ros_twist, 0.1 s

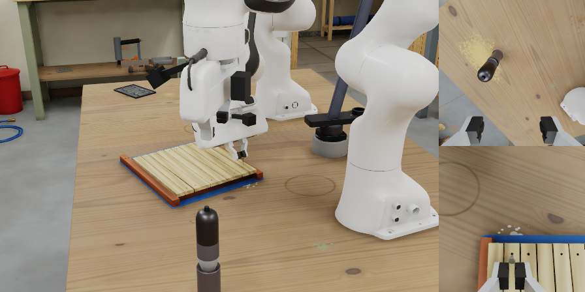R 293 110 71, -21 52 -83, 93 36 0, 6. L 438 542 330, 0 0 -100, -50 -86 0, 60. Camera 587 1299 625, -18 -90 -40, -98 21 -2

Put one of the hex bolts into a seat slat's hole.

right_twist: {linear: {x: 0.002, y: -0.011, z: -0.044}, angular: {x: 0.00, y: 0.00, z: 0.00}}
right_gripper: {position: 0.000}
left_twist: {linear: {x: 0.000, y: 0.000, z: 0.000}, angular: {x: 0.00, y: 0.00, z: 0.00}}
left_gripper: {position: 0.060}
